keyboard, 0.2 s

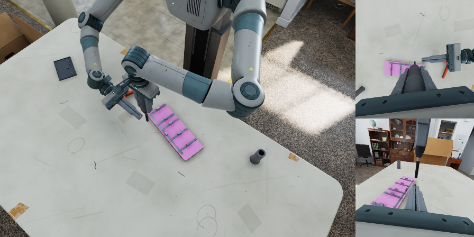R -149 936 509, 77 27 -58, -61 3 -80, 2. L -107 796 477, 0 100 0, -80 0 60, 37. Base. Camera 1056, 3 88 47, 100 -3 0

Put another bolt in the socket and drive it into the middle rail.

R> d13 f4 s11 x2 L> x37
